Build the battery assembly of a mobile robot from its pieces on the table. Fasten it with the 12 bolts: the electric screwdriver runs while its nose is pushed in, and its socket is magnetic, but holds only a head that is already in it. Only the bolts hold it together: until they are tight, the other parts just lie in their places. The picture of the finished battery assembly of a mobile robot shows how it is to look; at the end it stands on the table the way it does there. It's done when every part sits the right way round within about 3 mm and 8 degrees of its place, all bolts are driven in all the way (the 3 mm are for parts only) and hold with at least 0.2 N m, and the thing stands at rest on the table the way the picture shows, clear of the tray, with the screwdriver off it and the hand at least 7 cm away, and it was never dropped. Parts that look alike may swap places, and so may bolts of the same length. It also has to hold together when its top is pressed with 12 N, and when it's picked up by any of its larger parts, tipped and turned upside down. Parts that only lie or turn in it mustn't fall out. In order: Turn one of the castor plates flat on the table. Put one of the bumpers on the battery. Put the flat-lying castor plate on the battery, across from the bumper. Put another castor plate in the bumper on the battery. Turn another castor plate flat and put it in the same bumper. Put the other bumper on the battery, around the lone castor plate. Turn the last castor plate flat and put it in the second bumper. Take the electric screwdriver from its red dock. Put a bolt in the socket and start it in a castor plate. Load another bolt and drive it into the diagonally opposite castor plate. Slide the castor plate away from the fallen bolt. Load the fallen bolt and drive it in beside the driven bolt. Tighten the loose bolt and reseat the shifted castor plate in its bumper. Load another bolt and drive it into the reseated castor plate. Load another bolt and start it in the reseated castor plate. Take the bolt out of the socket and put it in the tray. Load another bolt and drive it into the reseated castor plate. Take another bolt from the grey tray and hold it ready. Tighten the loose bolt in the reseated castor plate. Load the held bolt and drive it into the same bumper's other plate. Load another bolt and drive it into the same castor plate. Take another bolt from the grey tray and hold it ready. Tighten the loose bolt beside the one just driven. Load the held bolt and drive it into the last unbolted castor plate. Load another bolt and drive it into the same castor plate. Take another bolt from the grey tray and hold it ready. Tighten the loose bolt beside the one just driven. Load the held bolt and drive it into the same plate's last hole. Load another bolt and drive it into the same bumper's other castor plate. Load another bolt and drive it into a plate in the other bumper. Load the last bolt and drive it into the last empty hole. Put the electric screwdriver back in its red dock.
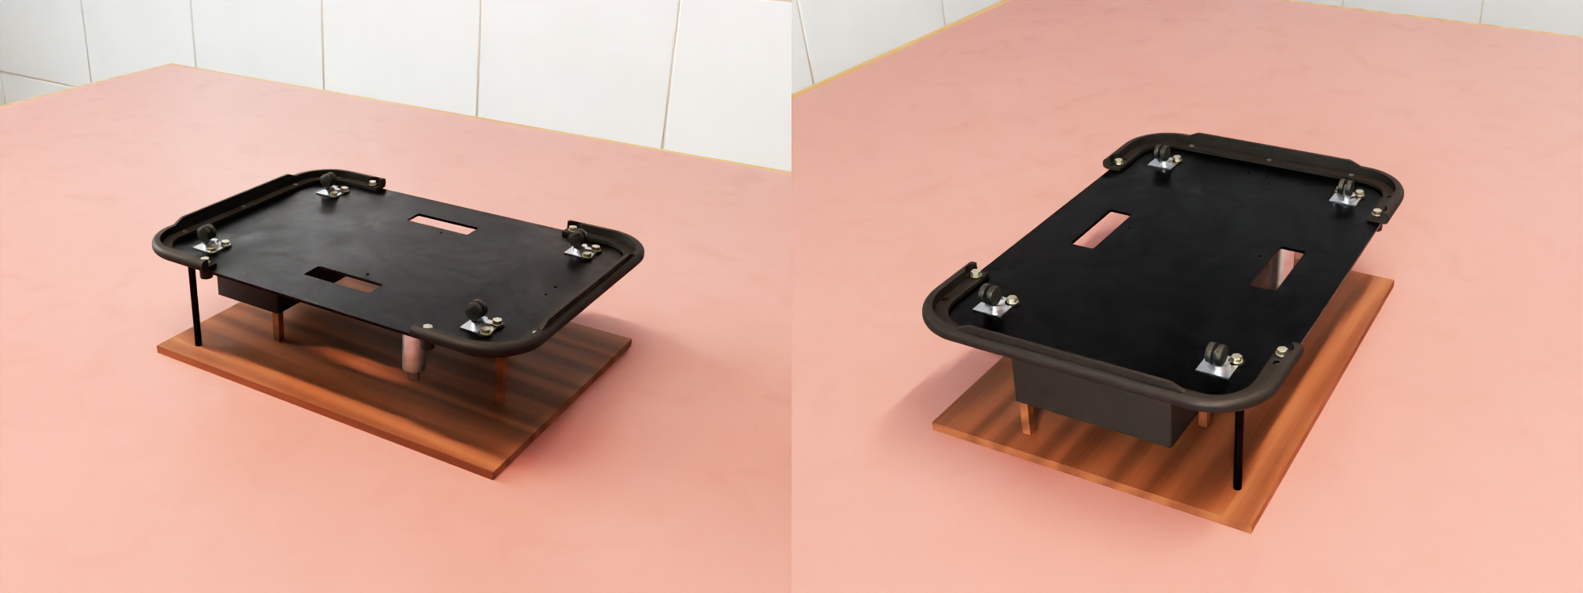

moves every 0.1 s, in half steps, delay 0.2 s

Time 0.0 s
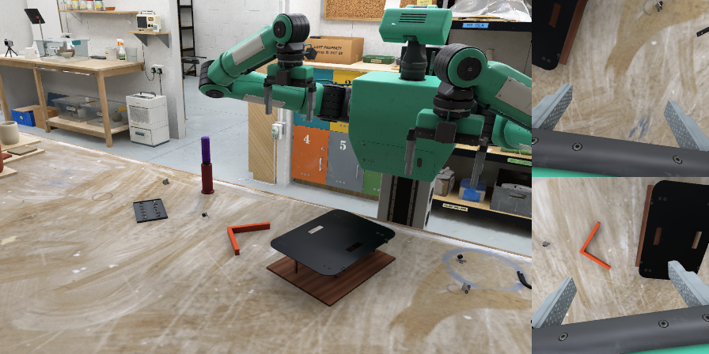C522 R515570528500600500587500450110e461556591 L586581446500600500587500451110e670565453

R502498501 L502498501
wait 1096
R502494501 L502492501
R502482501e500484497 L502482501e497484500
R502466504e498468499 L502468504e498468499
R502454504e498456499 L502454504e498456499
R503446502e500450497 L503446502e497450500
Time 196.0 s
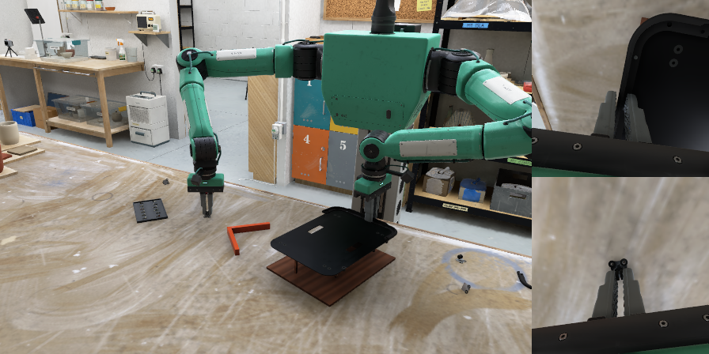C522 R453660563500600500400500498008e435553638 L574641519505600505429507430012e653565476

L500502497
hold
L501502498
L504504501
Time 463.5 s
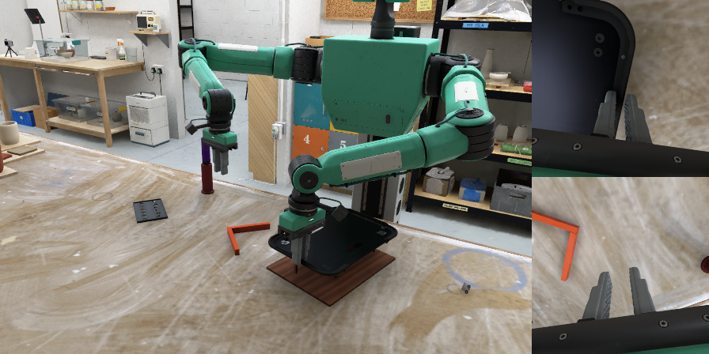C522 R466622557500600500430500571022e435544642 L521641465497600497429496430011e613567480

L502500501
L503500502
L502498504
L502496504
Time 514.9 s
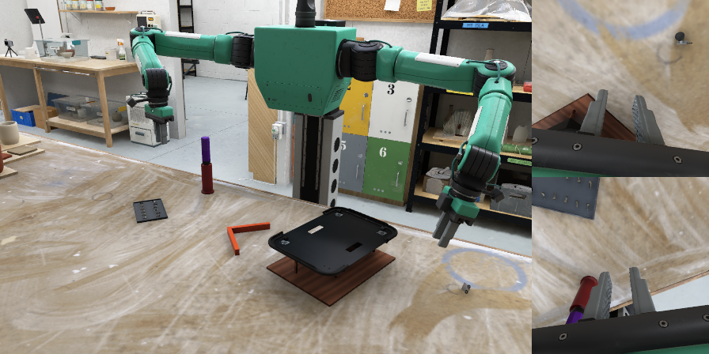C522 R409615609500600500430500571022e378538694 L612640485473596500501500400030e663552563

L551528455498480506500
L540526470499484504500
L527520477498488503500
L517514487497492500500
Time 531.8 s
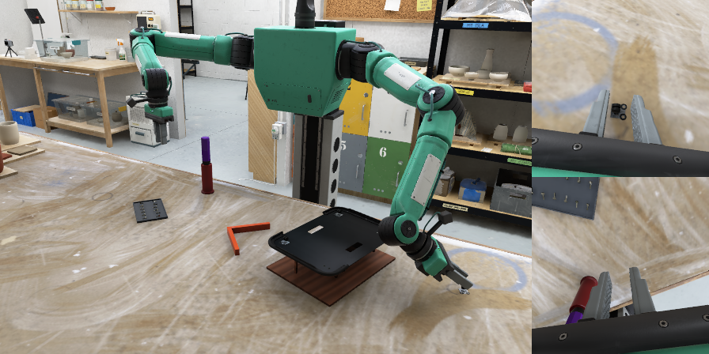C522 R409615609500600500430500571022e378538694 L622655467579560490487501401026e618563533

L498498499513550530500
L498498499516550529500
L497500500519550529500
L496500502520550527500
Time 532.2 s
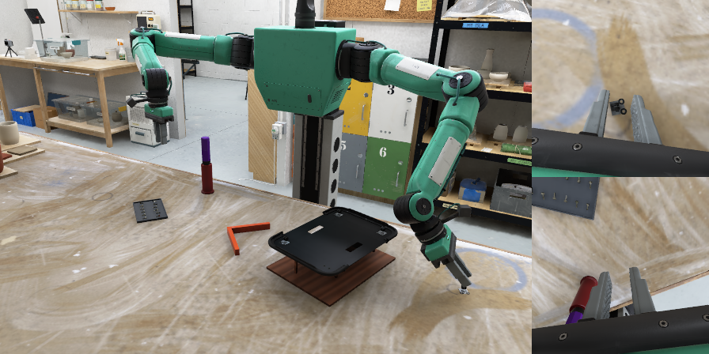C522 R409615609500600500430500571022e378538694 L622654466558576472454502411026e635555540

L496498505522550524500e540486527
Re501496496 L499496504526552522500
L499496504527552520500
L500494507530550517500
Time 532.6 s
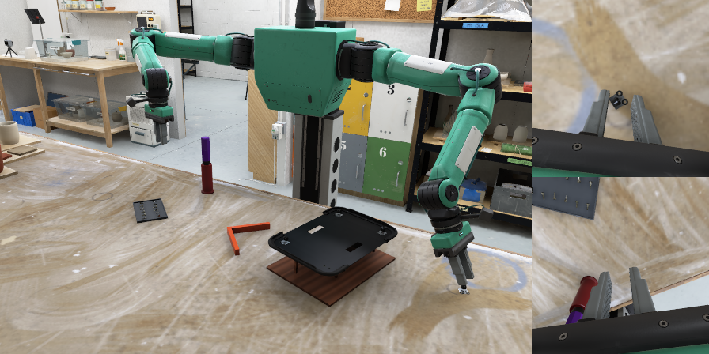C522 R409615609500600500430500571022e378539694 L621654466530590468424502435026e647552548

L502498511530550513500
L498496509527548510500
L500496510526544509500
L501494508521534505500
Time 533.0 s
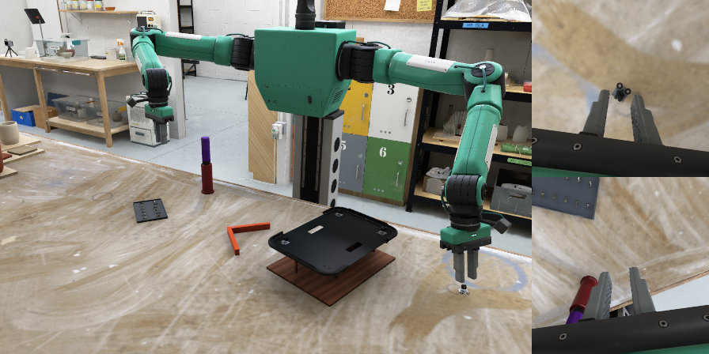C522 R409615609500600500430500571022e378538694 L622654467508598481405502468026e650552550

L502494507518526503500
L502496507512518501500
L501496506507512500500
L502496504
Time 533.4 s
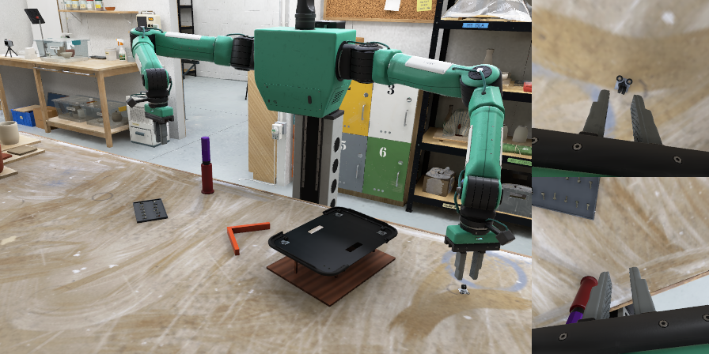C522 R409615609500600500430500571022e378538694 L622653469501600497400500494026e647553548

hold
hold
hold
hold
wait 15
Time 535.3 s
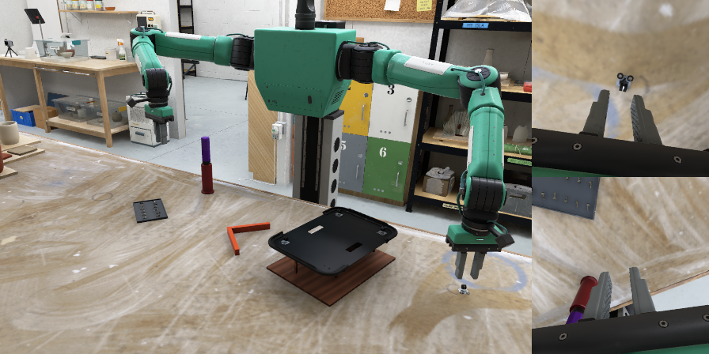C522 R409615609500600500430500571022e378538694 L622653469500600500400500499026e646554547

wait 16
L499498502
L499502502500504500500
L499510502500508500500
L496518502497510500500
L496522502497508500500
L496520502500506500500
L499514502
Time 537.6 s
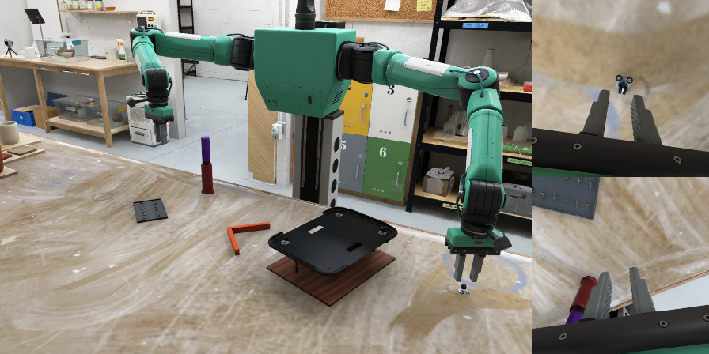C522 R409615609500600500430500571022e378538694 L622656469500600500400500504026e645555547

L500508500
L503504500
L502500501
hold
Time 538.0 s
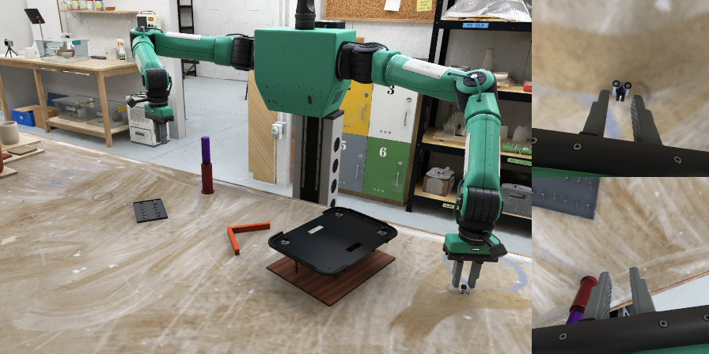C522 R409615609500600500430500571022e378538694 L621660469500600500400500507026e644557545

L500498503500500500481
L500498503
hold
hold
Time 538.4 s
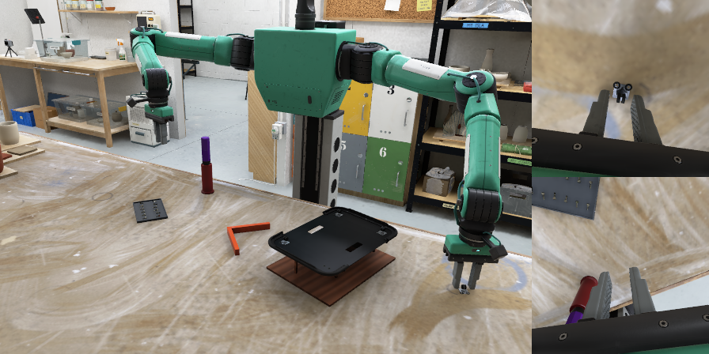C522 R409615609500600500430500571022e378538694 L622660469500600500400500507025e643557545

hold
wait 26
L500494503
L499488504
L498480503
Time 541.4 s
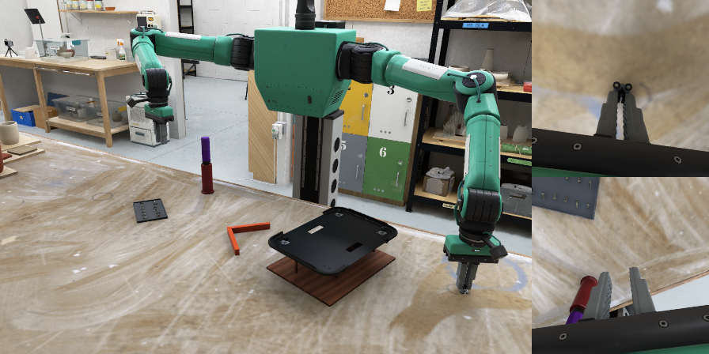C522 R409615609500600500430500571022e378538694 L622660469500600500400500507008e643557545

L495470504500502500500
L488458503500504500500
L479446502500508500500
L467432501500512500500
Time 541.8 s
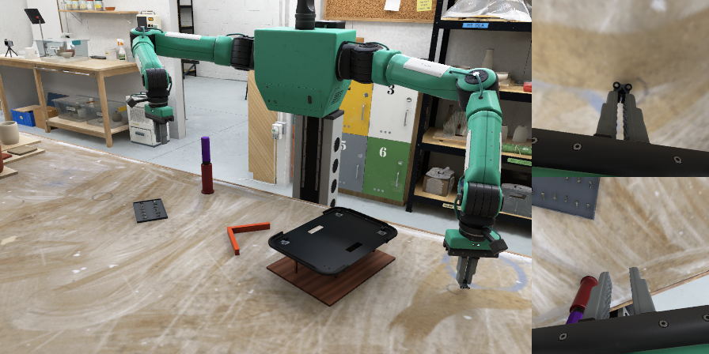C522 R409615609500600500430500571022e378538694 L621656469500600500400500508008e645555546

L457422501500514500500
L446420500500518500500
L437422501500522500500e486472489
Re500500497 L426434500500524500500
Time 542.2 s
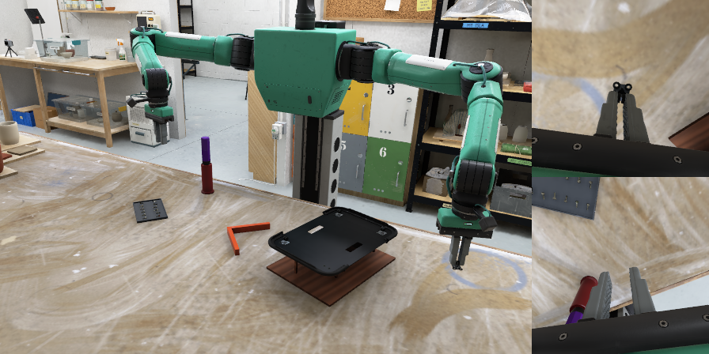C522 R409615609500600500430500571022e378538694 L613641469500600500401500517008e647551548

L417448498500524500500e463482475
L408464497500524500500
L399474495500522500500
L398490497500522500500
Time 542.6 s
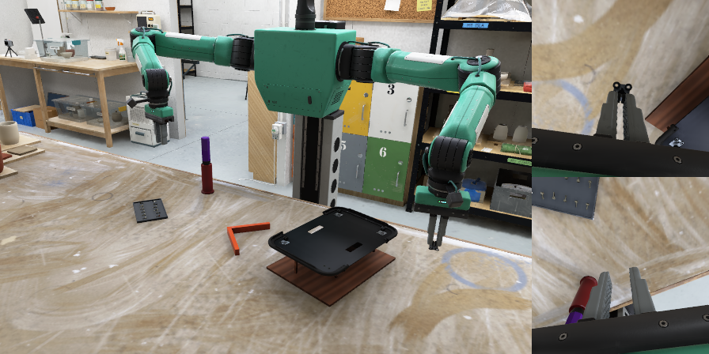C522 R409616609500600500430500571022e378538694 L596628468500600499406500534008e643546545

L396494495500524500500
L396498495500524500500
L393504500500522500500
L396510500500522500500e418504469
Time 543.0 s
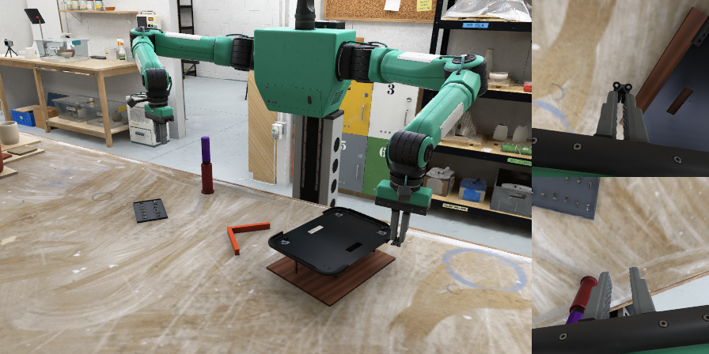C522 R409615609500600500430500571022e378538694 L574626466500600500414501550008e631545538

L398514499499522502500
L411520499499520502500
L431524499500518500500
L448526499500514500500
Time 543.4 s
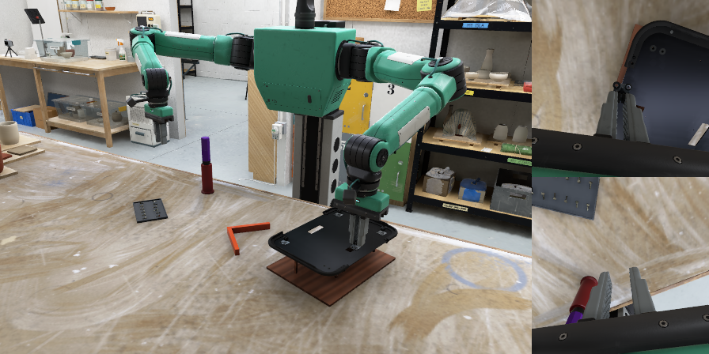C522 R408616609500600500430500571022e378537694 L551629465500600500423500564008e614546531

L464526498499510502500
L480520500499506502500
L492512501
L499506502
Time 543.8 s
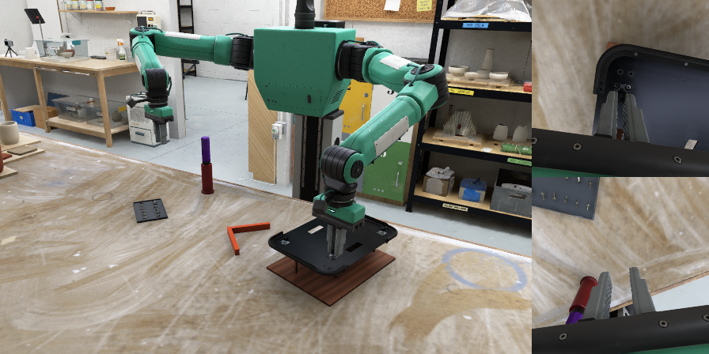C522 R408616609500600500430500571022e378537694 L541635465500600500430500571008e603550528

hold
L502498501
hold
hold
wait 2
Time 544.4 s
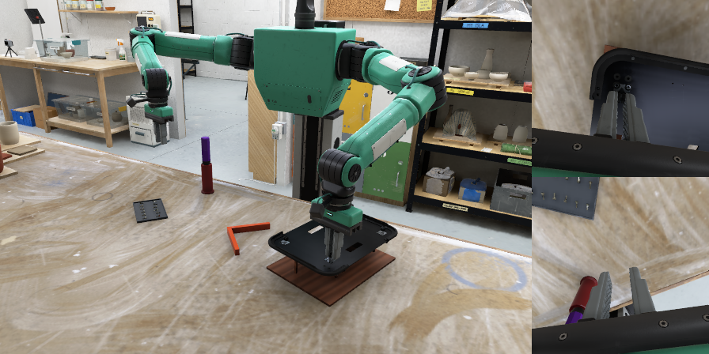C522 R408615609500600500430500571022e378537694 L540637465500600500430500571008e602551528

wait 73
L500500500
L500502500500502500500
L498504499
L498506496
L500508497
L500508500
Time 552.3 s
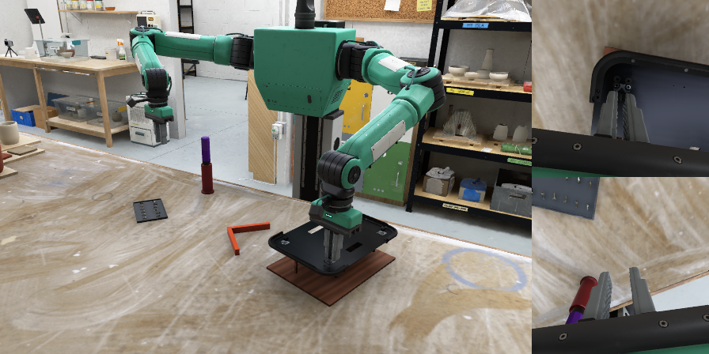C522 R408615609500600500430500571022e378537694 L540638464500600500430500572008e601552528

L500504500
L500502500
hold
L500500503
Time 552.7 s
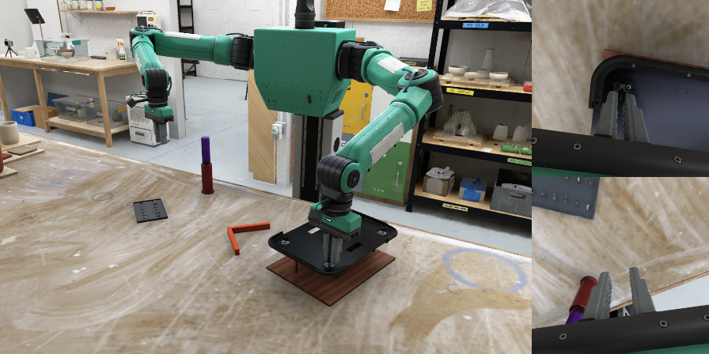C522 R408615609500600500430500571022e378537694 L539640463500600500430500572008e599553528

hold
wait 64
R496500505
R491502508
R484504518
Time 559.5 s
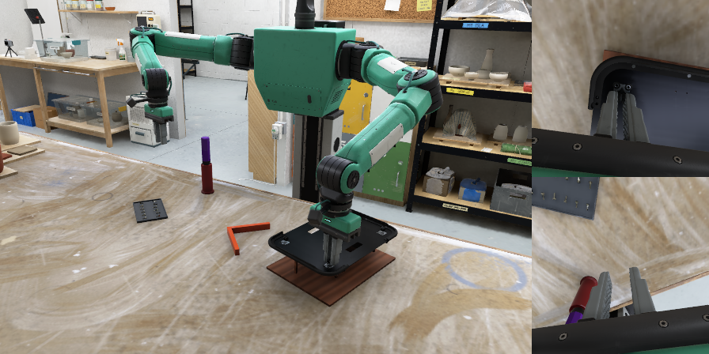C522 R408616609500600500430500571022e378537694 L539640463500600500430500572008e599553528

R474508528
R464512535
R456514542
R452514549
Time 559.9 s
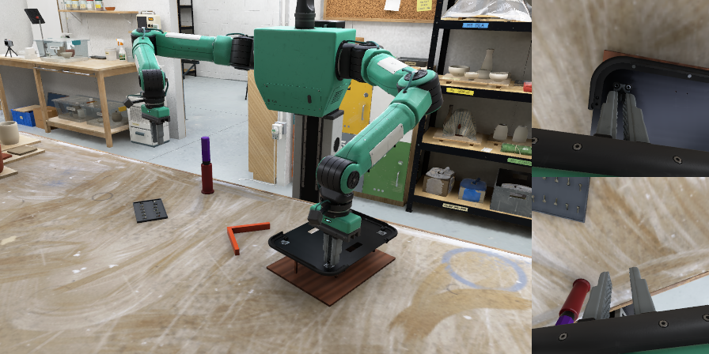C522 R404617613500600500430500571022e378539699 L539640463500600500430500572008e599553528

R449512549
R453510543
R464510535
R475508527
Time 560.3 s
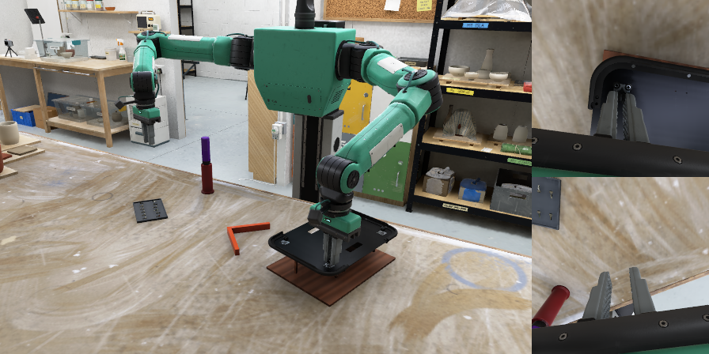C522 R393620623501600500430500571022e380543711 L539640463500600500430500572008e599553528

R484504518
R491500508
R498500503
hold
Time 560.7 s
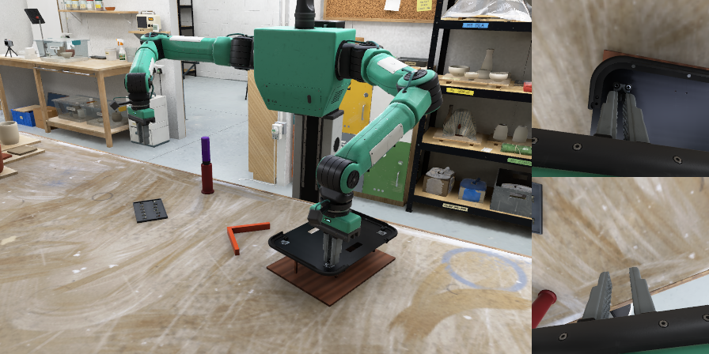C522 R387622628501600500430500571022e382545718 L539640463500600500430500572008e599553528

hold
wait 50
L502498501500502500514
hold
hold
